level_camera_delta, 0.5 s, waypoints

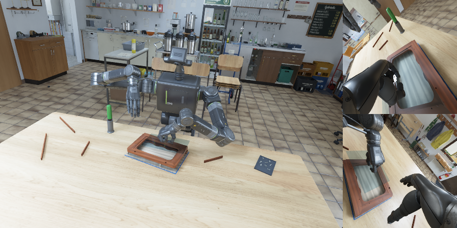R -162 527 1056, 0 100 0, 21 0 -98, 96, tips 15 -12 123, 21 106 124, 4 106 125, -13 107 122, -28 104 102. L 19 681 970, 2 100 0, 96 -2 -26, 5, tips 16 -33 106, 18 -61 108, 6 -45 63, -10 -43 56, -22 -42 51. Base. Camera 779, 3 45 89, 100 -7 0

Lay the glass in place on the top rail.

R499500500 L454529513500521500495t501489494i502511493m500500500r500500500l501501501 B500500500
